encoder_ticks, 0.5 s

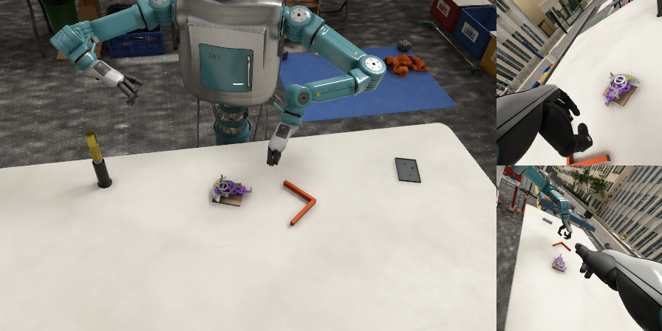R joints 77 57 -43 94 110 -84 -30, 497 -249 1062, -7 19 -98, 37 92 15, 0, tips 64 96 79, 23 81 105, 5 84 111. L joints 72 63 -71 122 50 -65 47, 499 237 897, -1 0 -100, -96 27 1, 9, tips 18 -29 107, 18 -64 108, 7 -43 74. Torso joints 261. Base. Camera 1466 272 1876, -68 -9 -72, -17 99 4
2924,2694,1559,3117,3305,1090,1706,0,64,96,79,23,81,105,5,84,111,2862,2761,1245,3433,2620,1314,2583,9,18,-29,107,18,-64,108,7,-43,74,261,0,0,2048

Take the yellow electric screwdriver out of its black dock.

2833,2714,1607,3027,3420,1159,1738,0,64,96,79,23,81,105,4,83,111,2862,2761,1245,3433,2620,1314,2583,10,18,-29,107,17,-64,108,7,-43,74,261,0,0,2048
